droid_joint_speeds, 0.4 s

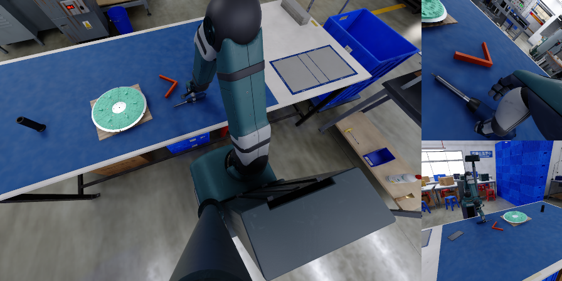R joints -8 27 128 -12 5, 538 84 43, -1 5 -100, 100 7 -1, 57, tips 15 11 125, 21 83 126, 4 83 125. Torso joints 550. Base. Camera -7 155 716, 34 -12 -93, -33 -95 0

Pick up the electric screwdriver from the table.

[0.00, 0.13, -0.01, -0.12, 0.00, 0.40, 0.000, 0.000, 0.000, 0.000, 0.000, 0.000, 0.000, 0.000, 0.000, 0.000, 0.000, 0.000, 0.000]
